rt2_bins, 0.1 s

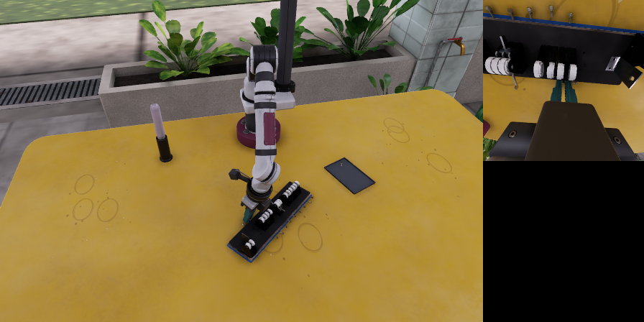R 401 -119 14, -20 -16 -97, 64 -77 0, 6. Camera 1053 -237 860, -73 11 -68, 18 98 -2

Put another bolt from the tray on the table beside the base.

0 128 128 128 128 128 128 220
